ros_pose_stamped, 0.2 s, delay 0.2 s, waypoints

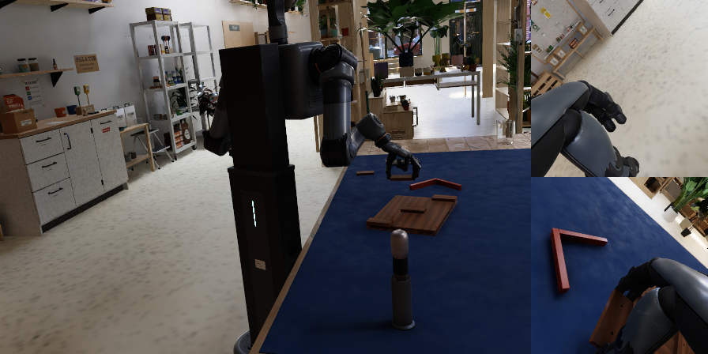R 317 -300 80, -3 0 -100, 34 -94 -1, 71, tips 17 1 124, 27 88 124, 6 89 125, -14 43 56. L 335 545 105, 0 -1 -100, 9 -100 1, 46, tips 17 -15 124, 26 -78 125, 6 -78 125, -13 -40 67. Base. Camera -1265 -1074 576, 71 65 -25, 65 -75 -11
right_pose: {position: {x: 0.3166, y: -0.3004, z: 0.0805}, orientation: {x: -0.985, y: -0.174, z: 0.013, w: 0.002}}
right_gripper: {position: 0.0706}
right_thumb: {thumb_x: 0.0167, thumb_y: 0.0014, thumb_z: 0.1236}
right_index: {index_x: 0.0274, index_y: 0.0883, index_z: 0.1243}
right_middle: {middle_x: 0.0056, middle_y: 0.0885, middle_z: 0.1247}
right_ring: {ring_x: -0.0136, ring_y: 0.0427, ring_z: 0.0563}
left_pose: {position: {x: 0.3348, y: 0.5452, z: 0.1047}, orientation: {x: 0.999, y: 0.044, z: 0.001, w: 0.003}}
left_gripper: {position: 0.0460}
left_thumb: {thumb_x: 0.0166, thumb_y: -0.0155, thumb_z: 0.1236}
left_index: {index_x: 0.0264, index_y: -0.0779, index_z: 0.1245}
left_middle: {middle_x: 0.0056, middle_y: -0.0781, middle_z: 0.1247}
left_ring: {ring_x: -0.0131, ring_y: -0.0402, ring_z: 0.0666}
base: {forward: 0.0000, left: 0.0000, turn_left: 0.000}

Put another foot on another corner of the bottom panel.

right_pose: {position: {x: 0.2853, y: -0.3213, z: 0.0727}, orientation: {x: -0.993, y: -0.114, z: 0.017, w: 0.002}}
right_gripper: {position: 0.0564}
right_thumb: {thumb_x: 0.0172, thumb_y: 0.0133, thumb_z: 0.1236}
right_index: {index_x: 0.0273, index_y: 0.0822, index_z: 0.1254}
right_middle: {middle_x: 0.0056, middle_y: 0.0840, middle_z: 0.1235}
right_ring: {ring_x: -0.0135, ring_y: 0.0428, ring_z: 0.0562}
left_pose: {position: {x: 0.3349, y: 0.5450, z: 0.1045}, orientation: {x: 0.999, y: 0.044, z: 0.001, w: 0.003}}
left_thumb: {thumb_x: 0.0164, thumb_y: -0.0151, thumb_z: 0.1239}
left_index: {index_x: 0.0265, index_y: -0.0779, index_z: 0.1250}
left_ring: {ring_x: -0.0132, ring_y: -0.0402, ring_z: 0.0663}
base: {forward: 0.0002, left: 0.0000, turn_left: 0.001}
